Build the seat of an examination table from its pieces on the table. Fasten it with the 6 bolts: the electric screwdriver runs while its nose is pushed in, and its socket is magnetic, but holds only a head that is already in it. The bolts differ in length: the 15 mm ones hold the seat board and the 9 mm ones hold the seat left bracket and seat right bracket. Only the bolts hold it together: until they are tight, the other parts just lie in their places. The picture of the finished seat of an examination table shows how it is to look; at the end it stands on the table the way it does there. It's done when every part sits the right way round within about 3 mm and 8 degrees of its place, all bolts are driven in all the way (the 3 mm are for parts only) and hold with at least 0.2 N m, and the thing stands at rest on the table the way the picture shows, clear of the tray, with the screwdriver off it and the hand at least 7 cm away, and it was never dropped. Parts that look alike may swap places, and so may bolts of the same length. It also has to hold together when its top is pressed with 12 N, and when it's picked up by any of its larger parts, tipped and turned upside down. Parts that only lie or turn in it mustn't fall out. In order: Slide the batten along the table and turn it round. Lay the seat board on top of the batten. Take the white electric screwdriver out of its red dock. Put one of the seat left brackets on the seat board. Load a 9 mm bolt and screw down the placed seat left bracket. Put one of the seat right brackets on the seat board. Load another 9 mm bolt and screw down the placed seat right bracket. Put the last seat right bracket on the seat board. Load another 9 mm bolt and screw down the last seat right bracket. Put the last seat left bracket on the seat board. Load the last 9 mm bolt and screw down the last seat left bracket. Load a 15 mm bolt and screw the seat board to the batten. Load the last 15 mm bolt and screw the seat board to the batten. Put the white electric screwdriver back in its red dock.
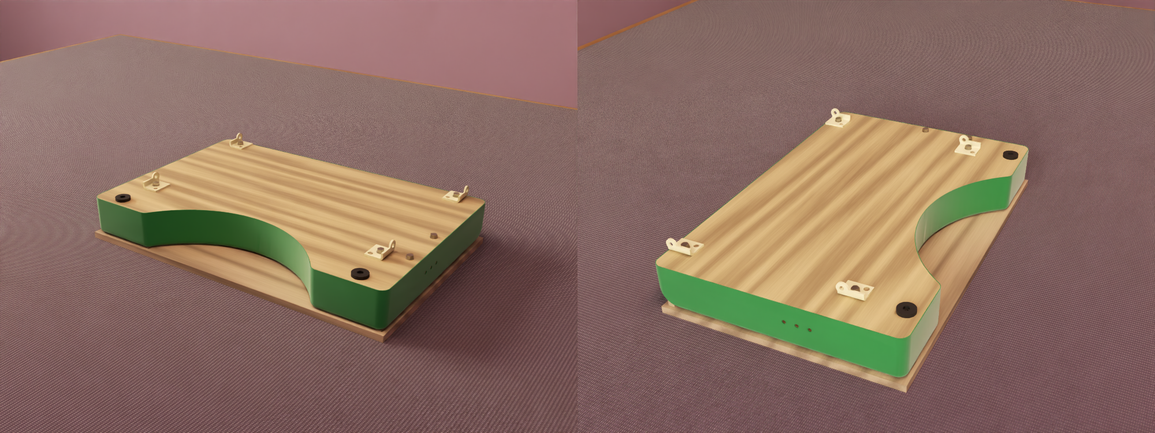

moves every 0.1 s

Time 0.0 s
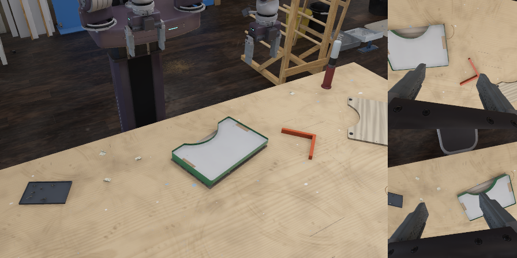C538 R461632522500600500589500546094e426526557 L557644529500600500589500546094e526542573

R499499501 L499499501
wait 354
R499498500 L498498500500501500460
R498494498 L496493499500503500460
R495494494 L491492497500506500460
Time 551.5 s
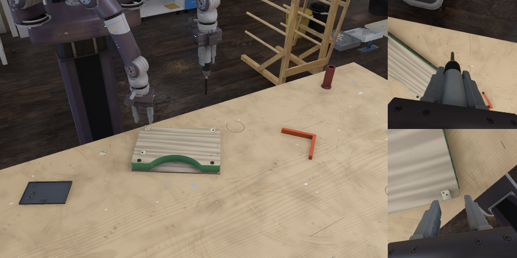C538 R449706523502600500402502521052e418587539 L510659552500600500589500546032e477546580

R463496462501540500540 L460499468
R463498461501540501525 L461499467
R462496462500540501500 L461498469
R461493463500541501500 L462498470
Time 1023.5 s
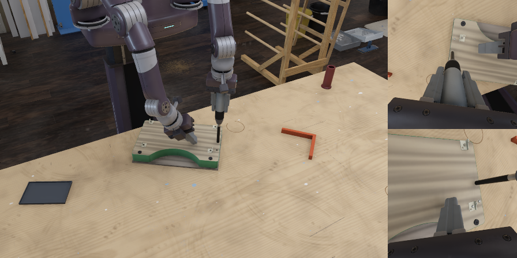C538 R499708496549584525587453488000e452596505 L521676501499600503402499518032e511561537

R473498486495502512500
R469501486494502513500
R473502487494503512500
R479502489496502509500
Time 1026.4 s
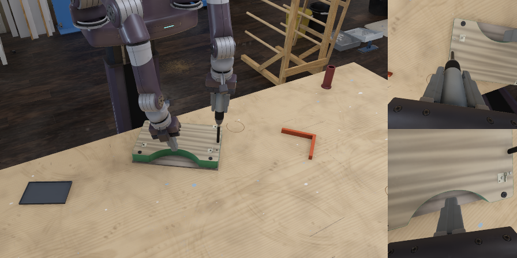C538 R482708487527595513596474487000e451589501 L521676501500600503402499518032e510561537

R499508502
R499513503
R500511504
R500508504
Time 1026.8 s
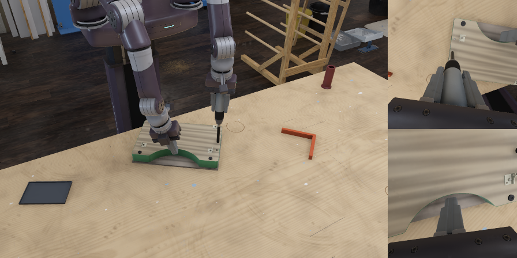C538 R482713488527595514596474487000e451593501 L521676501500600503402499518032e510561537

R500505503
R500503502
R500501501
hold
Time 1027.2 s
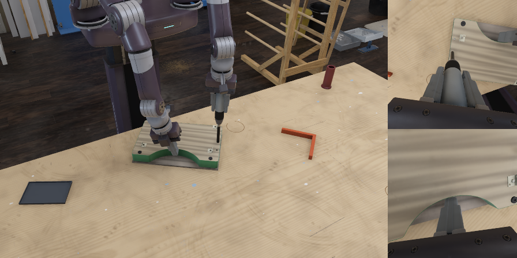C538 R483715489527595514596474487000e451595502 L521676501500600503402499518032e510561537

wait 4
R499500501
R499501502
R500501503
R500501504
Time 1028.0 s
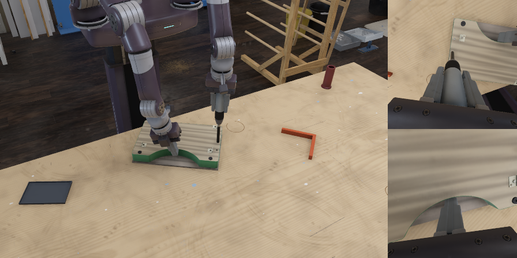C538 R483715489527595513596474487000e451596502 L521676501500600503402499518032e510561537

R500501504
hold
hold
hold
hold
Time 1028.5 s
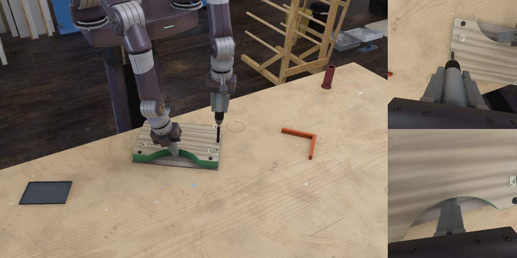C538 R483716489527595513596474487000e451596502 L521676501500600503402499518032e510561537

R499500505
hold
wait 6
R500501506
R500502507
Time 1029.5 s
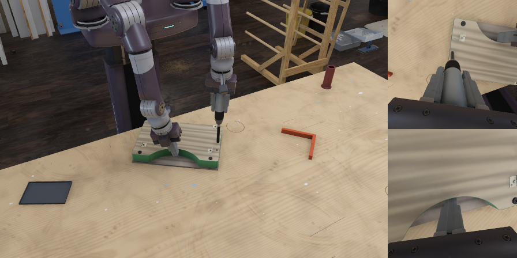C538 R483716489527595512596474487000e451596502 L521676501500600503402499518032e510561537

hold
R499501508
R499501507
hold
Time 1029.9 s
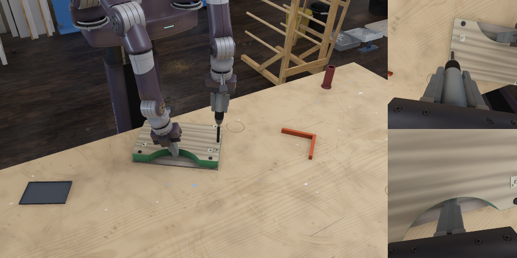C538 R483716489528595512596474487000e451596503 L521676501500600504402499518032e510561537

hold
hold
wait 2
R499501507e498505504
R500501508
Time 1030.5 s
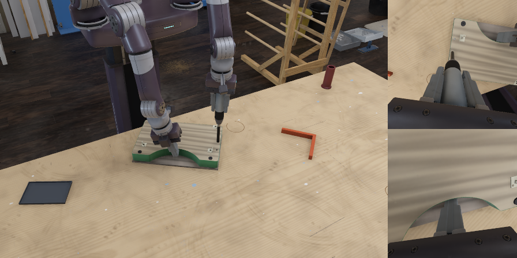C538 R483717489528595512596474487000e451597504 L521676501500600504402499518032e510561537

hold
R499501507
R499501507
R499501508
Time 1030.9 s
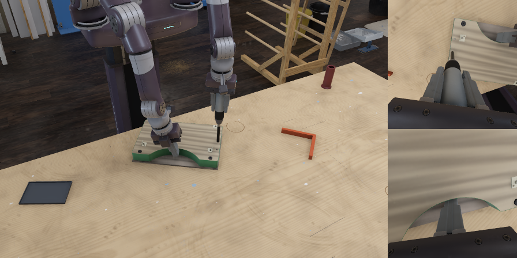C538 R483717490527595512596474487000e451597504 L521676501500600504402499518032e510561537

R499501508
R499501508
R499501508
R499501508
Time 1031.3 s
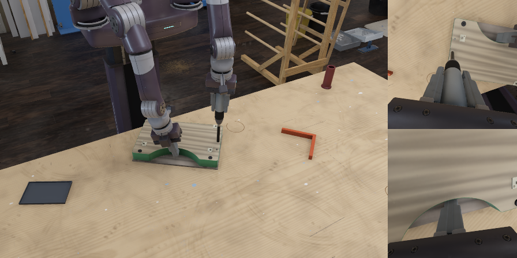C538 R483717490527595512596474487000e451598504 L521676501500600505402499518032e510562537

R499501508
hold
R500501508
R500501508
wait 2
R499502509
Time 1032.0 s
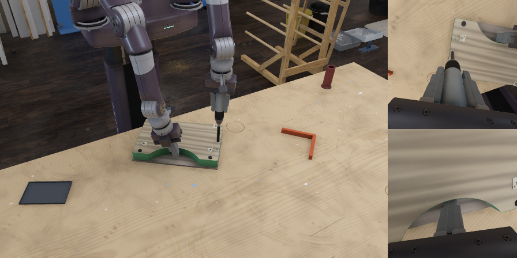C538 R483718491527595512596474487000e451598505 L521676501500600505402500518032e510562537

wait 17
R499501508
hold
R499502509
hold
hold
hold
hold
hold
hold
hold
hold
hold
hold
hold
hold
hold
hold
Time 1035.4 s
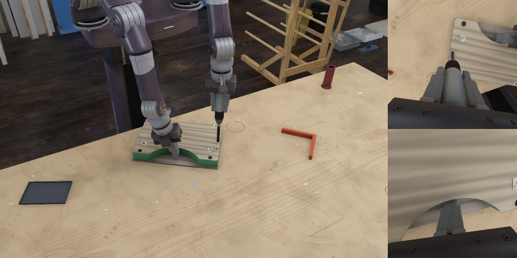C538 R483718491528595512596474487000e451598505 L521676501500600505402500518032e510562537

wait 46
L500500500
L500502500
L499505501
hold
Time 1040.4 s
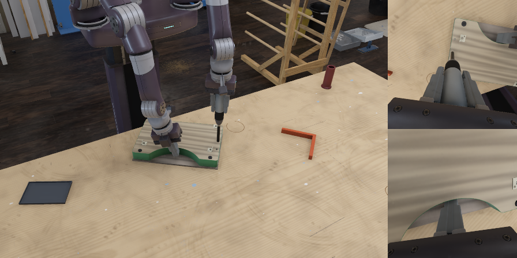C538 R483718491528595512596474487000e451598505 L521677501501600505402500518032e510562537

hold
L500499501
L500496502
R500501506
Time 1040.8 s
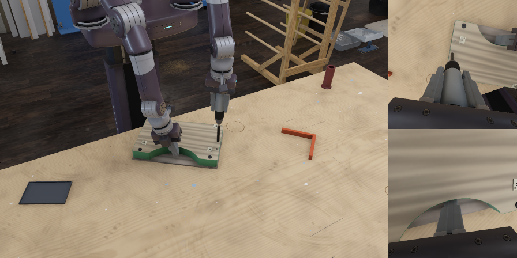C538 R483718492528595513596474487000e451598505 L521676501500600503402500518033e510561537

R500502506 L500498501
hold
R500502506
L500499501
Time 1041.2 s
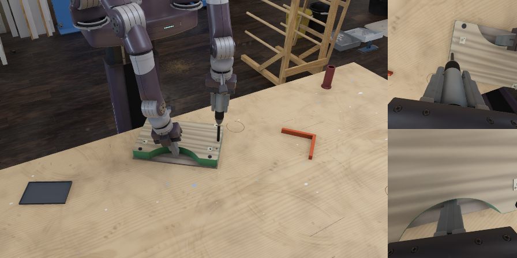C538 R483718492527595513596474487000e451598505 L521676501501600504402500518033e510561537

R500503505 L500498501
R500503505 L500499501
L500499501
R500504506
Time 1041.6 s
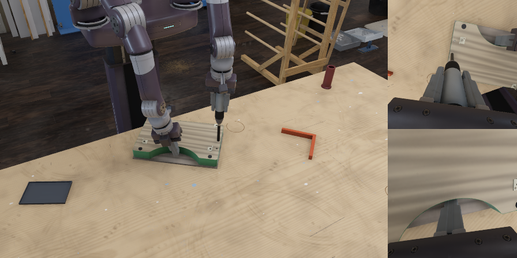C538 R483718492528595513596474487000e451598505 L521676501500600503402500518032e510561537

hold
R500504504
hold
R500504505
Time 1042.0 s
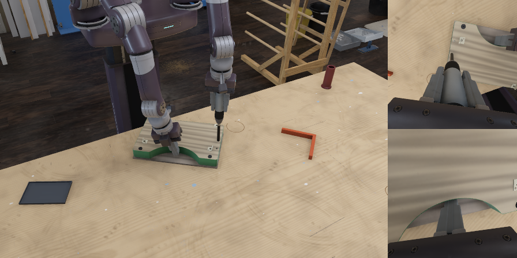C538 R483718493528595513596474487000e451599505 L521676501500600503402500518032e510561537

hold
R500503504
R500504504 L500500501
hold
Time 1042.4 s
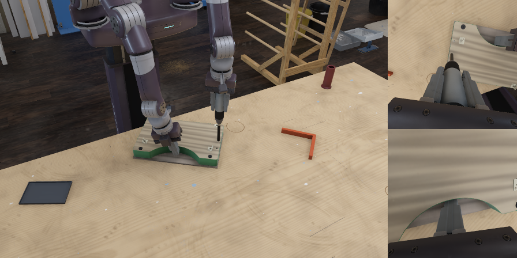C538 R483718493528595513596474487000e451599505 L521676501500600504402500518032e510561537

R500504504
hold
hold
hold
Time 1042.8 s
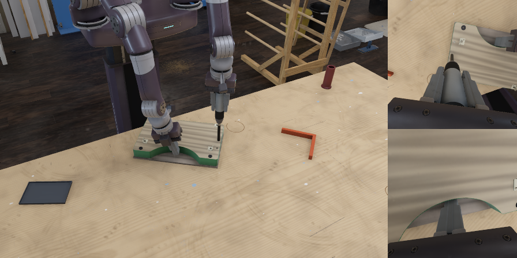C538 R483718493528595514596474487000e451599505 L521676501501600503402500518032e510561537

hold
hold
L500501501
hold
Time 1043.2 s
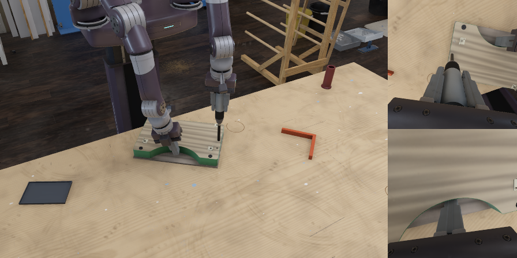C538 R483718493528595514596474487000e451599505 L521676501500600504402500518032e510561537

hold
hold
L499501502
hold
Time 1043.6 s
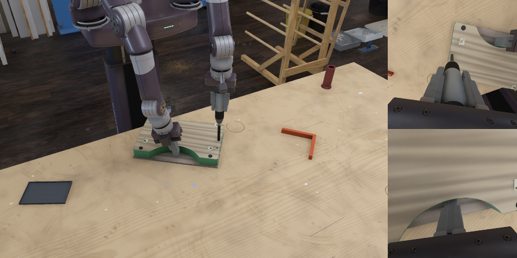C538 R483718493528595514596474487000e451599505 L521676501501600503402501518032e510561537

hold
hold
hold
hold
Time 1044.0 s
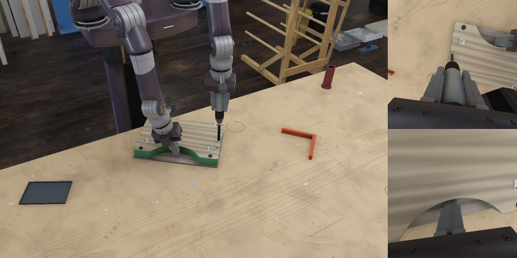C538 R483718493528595514596474487000e451599505 L521676501501600503402500518032e510561537

hold
hold
hold
hold
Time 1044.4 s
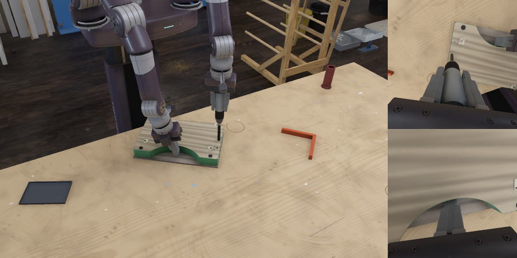C538 R483718493528595514596474487000e451599505 L521676501501600503402500518032e510561537

hold
L499502501
hold
hold
